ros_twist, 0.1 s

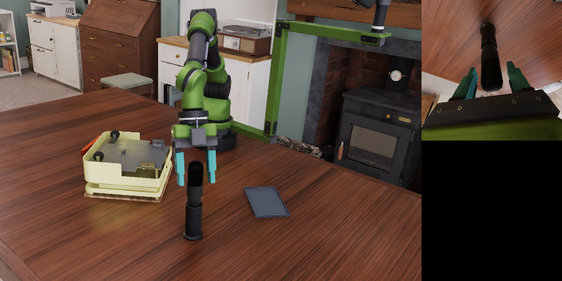R 462 335 920, 20 29 -93, -83 56 0, 60. Camera 1057 870 1362, -70 -59 -40, -66 75 5

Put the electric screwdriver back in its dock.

twist: {linear: {x: 0.000, y: 0.000, z: 0.000}, angular: {x: 0.00, y: 0.00, z: 0.00}}
gripper: {position: 0.061}
